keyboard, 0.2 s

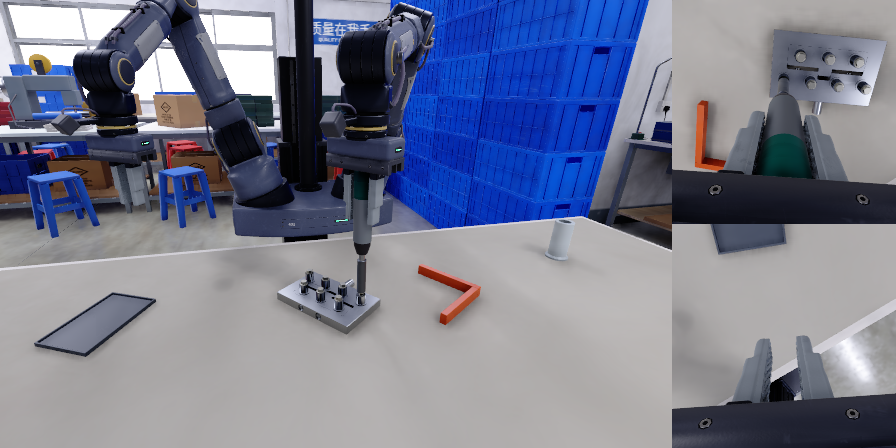R -393 195 641, -1 100 0, -96 -1 29, 20. L 43 183 519, 0 100 0, -79 0 62, 31. Base. Camera 369, 0 36 93, 100 0 0

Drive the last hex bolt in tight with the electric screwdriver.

L> f2 s1 x31
